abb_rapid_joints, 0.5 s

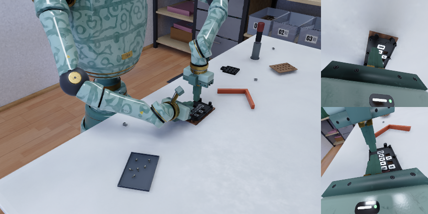R joints 45 20 -70 65 -62 54 -117, 450 43 802, -5 96 -29, 100 5 0, 0. L joints 83 23 -108 92 -128 80 145, 448 90 810, 0 0 -100, 100 5 0, 0. Torso joints 336. Base. Camera 1016 -773 1446, -55 62 -55, 75 66 0
T_ROB_R: MoveAbsJ [45.1,20.2,-70.3,64.8,-61.5,53.7,-117.3], vmax, fine, tool0;
T_ROB_R: g_MoveTo 0.0;
T_ROB_L: MoveAbsJ [83.0,22.7,-108.2,92.4,-127.7,80.0,144.9], vmax, fine, tool0;
T_ROB_L: g_MoveTo 0.0;
Set_torso [336.1];
Set_base [0.0,0.0,0.0];

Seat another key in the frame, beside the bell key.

T_ROB_L: MoveAbsJ [81.8,21.4,-108.2,90.8,-128.2,79.2,145.3], vmax, fine, tool0;
Set_base [0.0,0.2,0.0];
